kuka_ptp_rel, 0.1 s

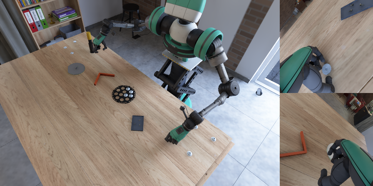R joints -7 57 32 117 59 -79 10, 445 -451 932, 0 0 -100, 100 -6 0, 26, tips 16 18 107, 17 75 108, 6 43 74, -10 40 66, -21 39 60. L joints 10 49 -3 95 58 -57 -14, 512 384 762, 0 0 -100, -95 30 0, 26, tips 16 -18 107, 16 -76 108, 6 -43 74, -10 -40 66, -21 -39 59. Torso joints 231. Base. Camera 1018 608 1774, -45 -48 -75, -73 68 1

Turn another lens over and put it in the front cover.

R: GRIP(25.6)
L: GRIP(23.2)
L: SET_thumb({thumb_x 0.1, thumb_y -3.2, thumb_z -0.1})
L: SET_index({index_x 0.0, index_y 4.1, index_z 0.0})
